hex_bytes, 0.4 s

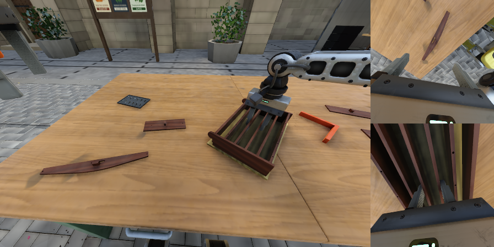R 262 300 350, 0 100 0, -75 0 66, 39. L -286 79 220, -1 100 0, 46 0 -89, 110. Base. Head 3 40. Camera 1112, 0 65 76, 100 0 0

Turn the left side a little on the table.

8677AA8008018019F7BC4800800800800800800000800800800800800
